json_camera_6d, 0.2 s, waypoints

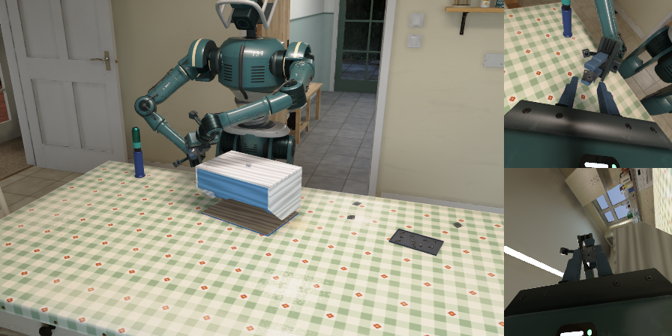R -235 -66 1751, 1 -8 -100, 25 97 -7, 25. L -217 -69 1717, -39 36 85, 86 -19 48, 36. Base. Camera 757, 0 -93 -36
{"right": {"position": [-0.235, -0.066, 1.751], "rotation": [-0.968, 0.247, -0.033, 0.249, 0.966, -0.072], "gripper": 0.025}, "left": {"position": [-0.217, -0.069, 1.717], "rotation": [-0.330, -0.914, 0.237, 0.859, -0.186, 0.477], "gripper": 0.036}, "base": [0.000, 0.000, 0.000]}

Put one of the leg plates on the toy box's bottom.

{"right": {"position": [-0.235, -0.067, 1.751], "rotation": [-0.968, 0.247, -0.033, 0.249, 0.966, -0.072], "gripper": 0.020}, "left": {"position": [-0.219, -0.069, 1.725], "rotation": [-0.330, -0.914, 0.237, 0.859, -0.187, 0.476], "gripper": 0.036}, "base": [0.000, 0.000, 0.000]}
